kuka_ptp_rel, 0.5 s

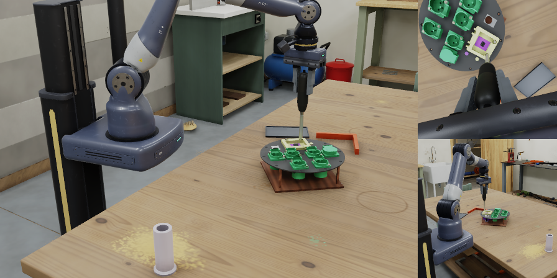R joints -18 37 68 0 75 -57, 548 165 230, 0 1 -100, -97 26 0, 31. Torso joints 467. Base. Camera 859 -1240 652, -37 85 -38, 92 39 -2

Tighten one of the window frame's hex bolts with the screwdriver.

GRIP(0.0)
